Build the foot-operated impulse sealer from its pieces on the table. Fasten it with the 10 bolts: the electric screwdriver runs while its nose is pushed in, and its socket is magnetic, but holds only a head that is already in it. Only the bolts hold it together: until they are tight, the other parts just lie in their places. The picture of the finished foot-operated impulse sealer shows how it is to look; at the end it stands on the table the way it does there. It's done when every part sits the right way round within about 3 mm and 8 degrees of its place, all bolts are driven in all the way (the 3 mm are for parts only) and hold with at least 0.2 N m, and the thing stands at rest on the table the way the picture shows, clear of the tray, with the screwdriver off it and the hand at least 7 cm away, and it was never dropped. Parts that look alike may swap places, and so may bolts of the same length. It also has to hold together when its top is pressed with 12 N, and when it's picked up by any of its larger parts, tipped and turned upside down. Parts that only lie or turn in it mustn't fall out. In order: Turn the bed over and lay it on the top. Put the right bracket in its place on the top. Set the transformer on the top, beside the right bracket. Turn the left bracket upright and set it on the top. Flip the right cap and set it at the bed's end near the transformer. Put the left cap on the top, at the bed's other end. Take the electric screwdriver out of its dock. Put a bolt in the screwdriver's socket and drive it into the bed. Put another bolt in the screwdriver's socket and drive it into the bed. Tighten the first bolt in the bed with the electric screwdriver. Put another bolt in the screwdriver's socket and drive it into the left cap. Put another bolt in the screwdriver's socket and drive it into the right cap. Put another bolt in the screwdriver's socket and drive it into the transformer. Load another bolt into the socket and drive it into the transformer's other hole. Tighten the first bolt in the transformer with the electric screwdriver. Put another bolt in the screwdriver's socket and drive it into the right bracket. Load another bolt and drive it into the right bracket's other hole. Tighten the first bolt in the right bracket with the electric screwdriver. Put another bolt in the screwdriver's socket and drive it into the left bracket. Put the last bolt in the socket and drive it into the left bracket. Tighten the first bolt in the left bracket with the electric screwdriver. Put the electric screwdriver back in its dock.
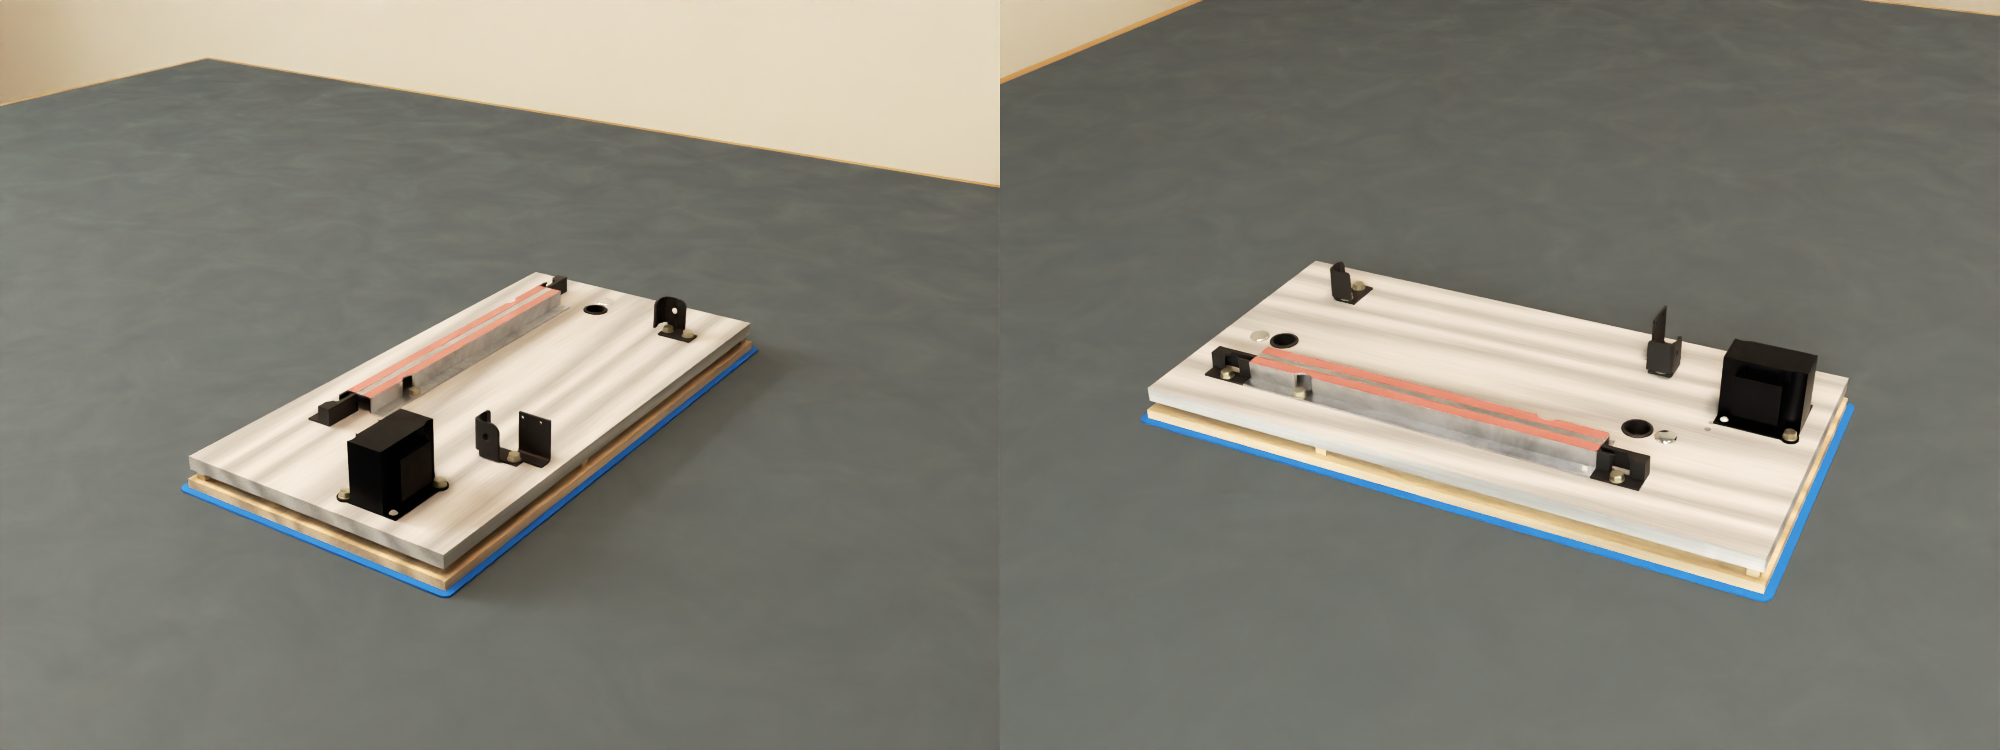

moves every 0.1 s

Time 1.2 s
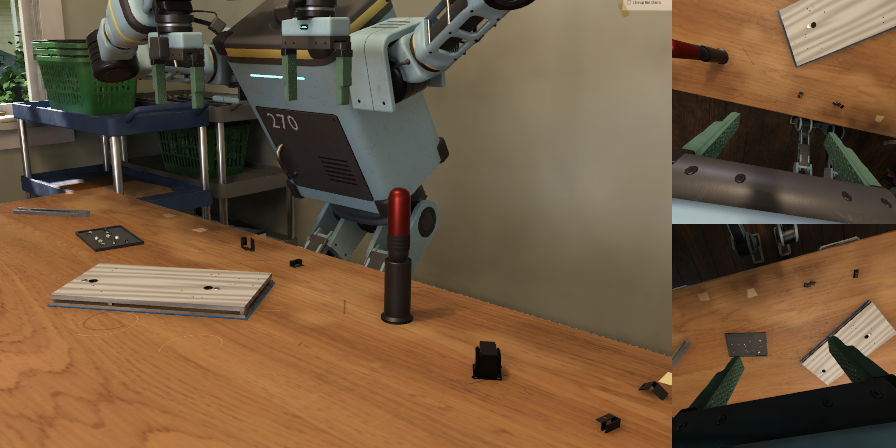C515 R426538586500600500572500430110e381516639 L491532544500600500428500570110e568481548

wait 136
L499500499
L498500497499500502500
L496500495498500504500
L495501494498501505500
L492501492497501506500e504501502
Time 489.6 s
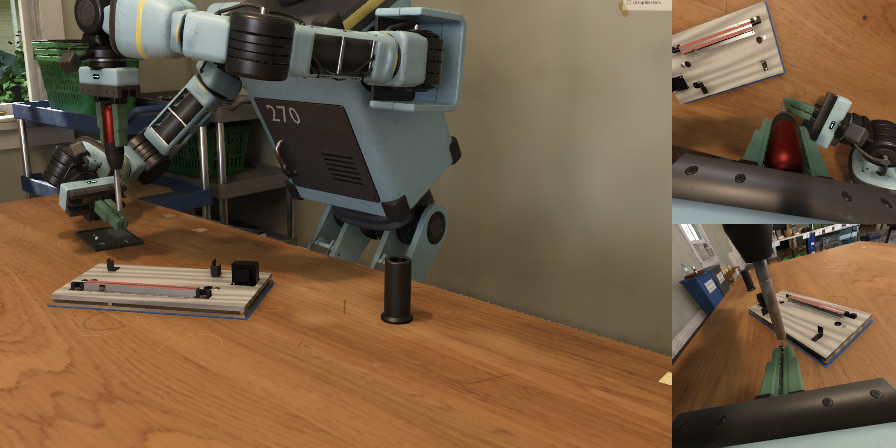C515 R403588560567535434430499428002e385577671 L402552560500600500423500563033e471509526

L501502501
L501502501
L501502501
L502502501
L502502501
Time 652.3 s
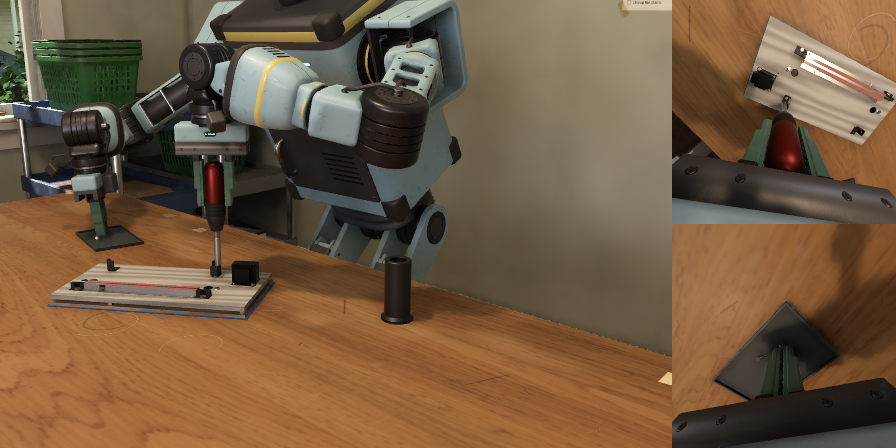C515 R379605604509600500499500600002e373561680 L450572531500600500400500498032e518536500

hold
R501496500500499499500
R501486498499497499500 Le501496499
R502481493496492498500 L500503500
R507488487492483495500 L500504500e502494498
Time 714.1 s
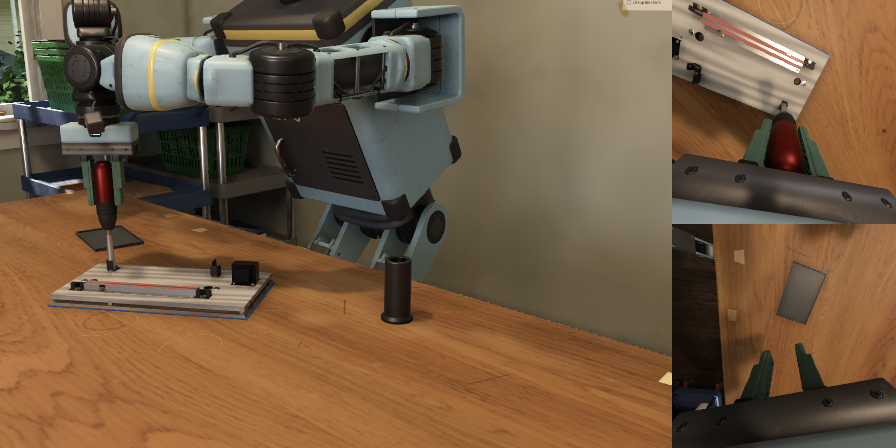C515 R378549617500600500459500409030e363520688 L404572536500600500400500499032e479522517

L500496499
L500494499
L500488500
L501479502
L501483506499500500500
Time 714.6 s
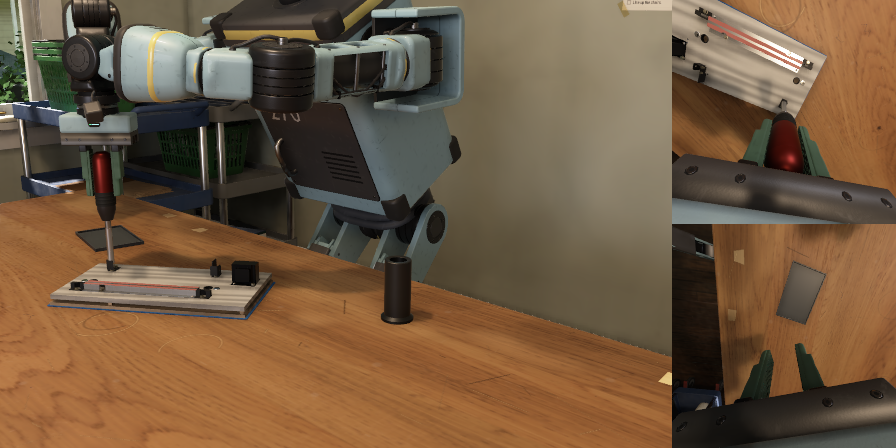C515 R378549617500600500459500409030e362520688 L404567536500600500400500499032e479519517

L500493509
L500500509
hold
hold
L500499500500499500500
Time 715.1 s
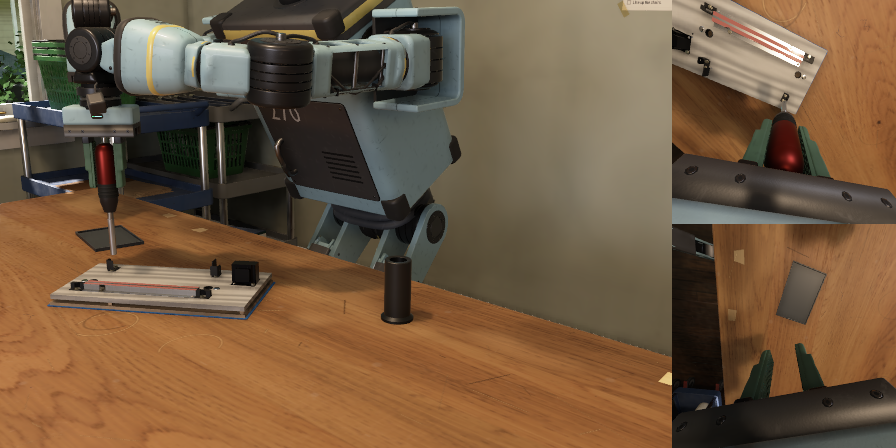C515 R378549617500600500459500409030e363520688 L405566539500600500400500499032e478519517

hold
hold
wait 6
L500502500
L501508500
L501510500
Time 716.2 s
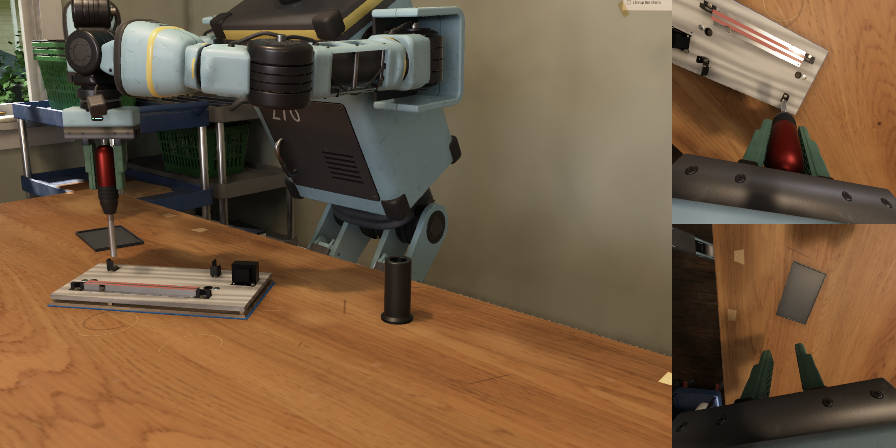C515 R378549617500600500459500409030e363520688 L405567539500600500400500498032e478519517

L501508501
L500505501
L500503500
L500502500
L500502500
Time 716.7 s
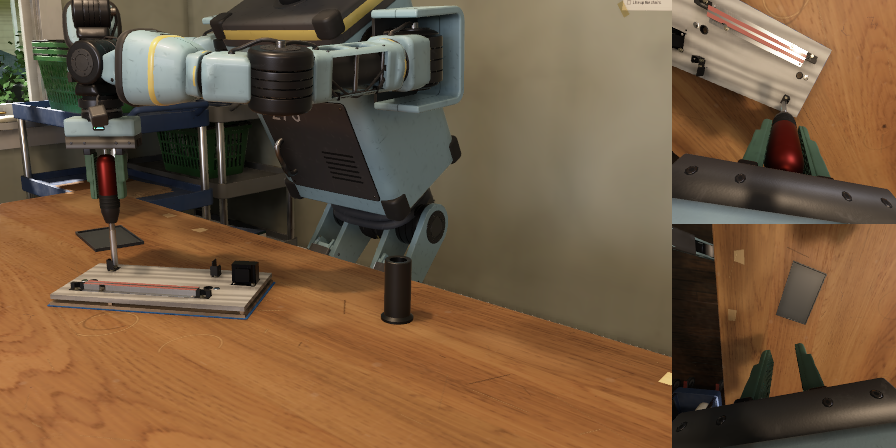C515 R378549617500600500459500409030e363520688 L405571539500600499400500498032e479521517

hold
hold
hold
hold
hold
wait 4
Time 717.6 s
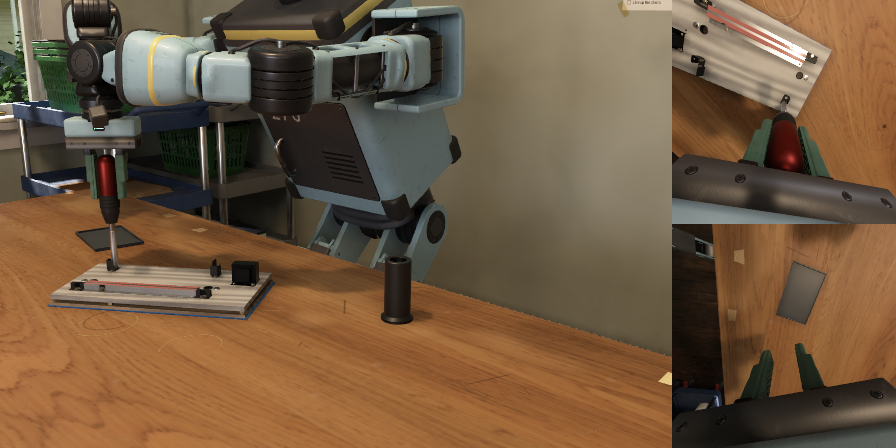C515 R378549617500600500459500409030e363520688 L405571539500600499400500498032e479521517

L500502500
L500503500
L500504500
L500505500
L500506500
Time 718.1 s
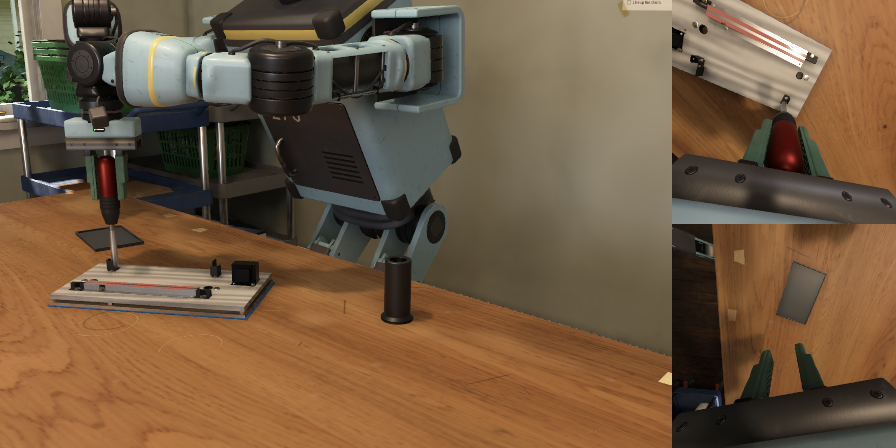C515 R378549617500600500459500409030e363520688 L405571539500600499400500498032e479521517

L500506500
hold
L500504500
hold
hold
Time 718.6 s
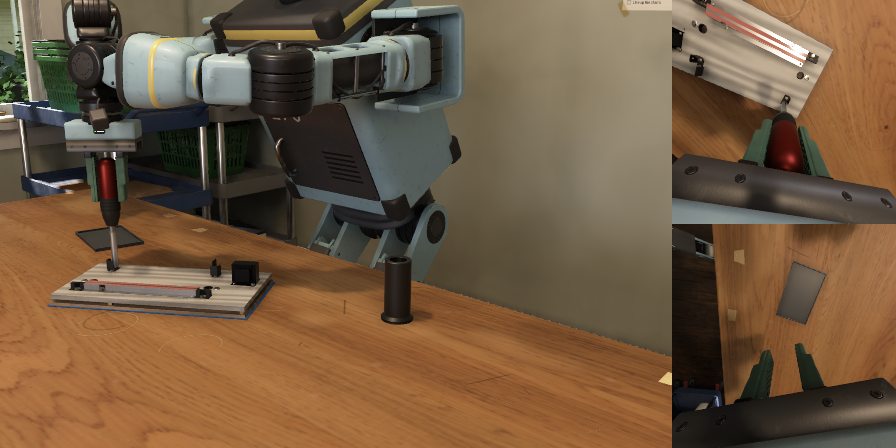C515 R378549617500600500459500409030e363520688 L405572539500600500400500498032e479522517

hold
hold
hold
hold
hold
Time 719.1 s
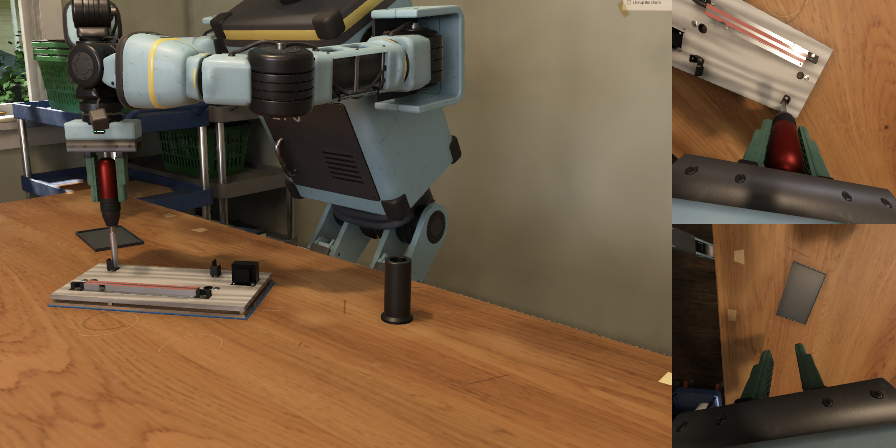C515 R378549617500600500459500409030e363520688 L405572539500600500400500498032e479522517

hold
hold
hold
hold
hold
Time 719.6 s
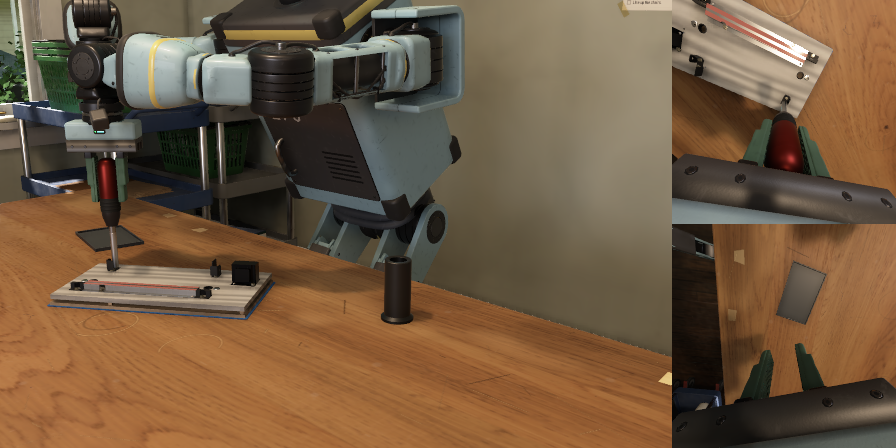C515 R378549617500600500459500409030e363520688 L405572539500600499400500498032e479522517

hold
hold
hold
hold
L500504500
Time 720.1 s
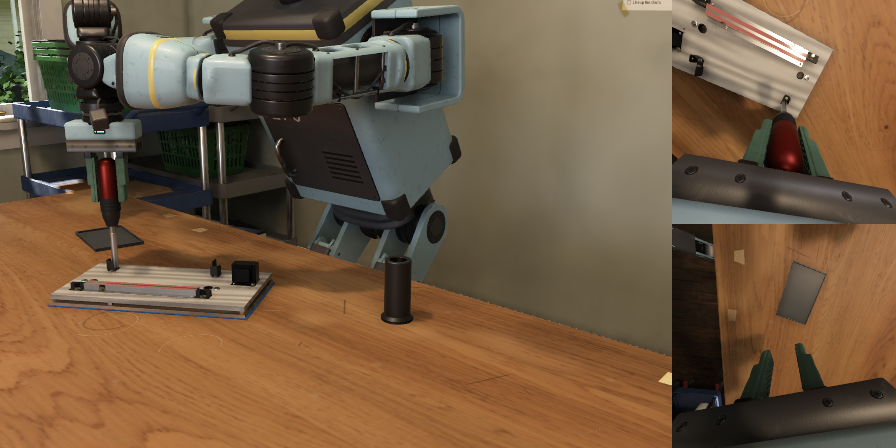C515 R378549617500600500459500409030e363520688 L405572539500600499400500498032e479522517

L500505500
L499506500
hold
L500505500
L500505500
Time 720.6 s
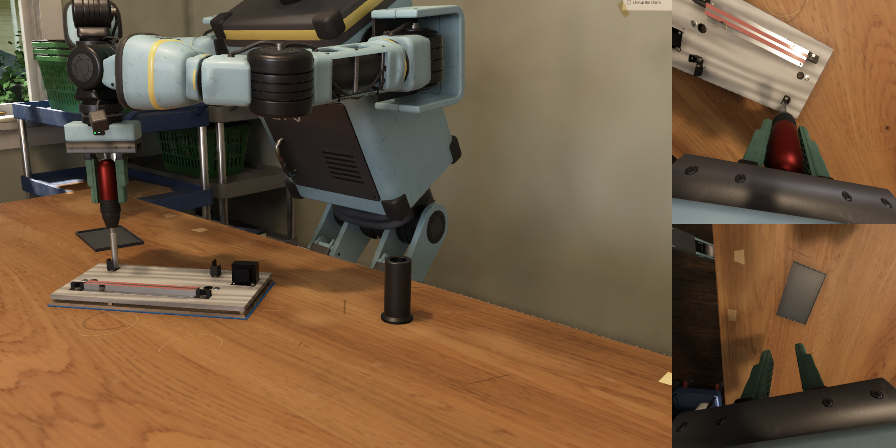C515 R378549617500600500459500409030e363520688 L405572539500600499400500498032e478522517

hold
L500505500
hold
hold
L500505500
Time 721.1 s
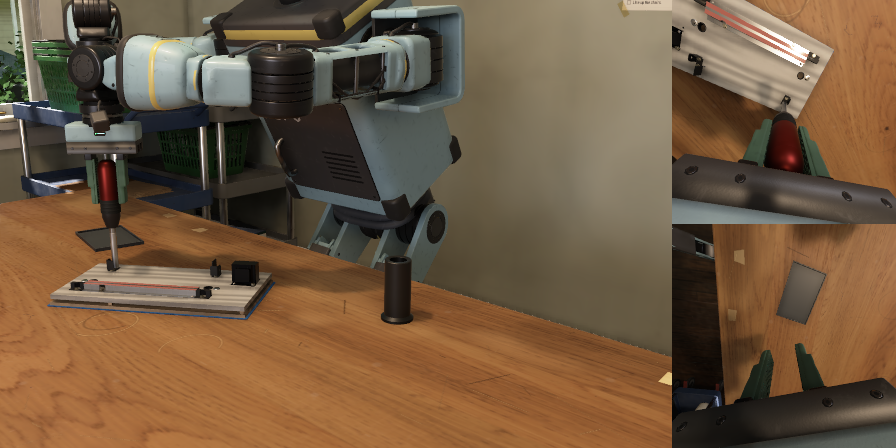C515 R378549617500600500459500409030e363520688 L405573539500600499400500498032e479522517

hold
hold
hold
hold
hold
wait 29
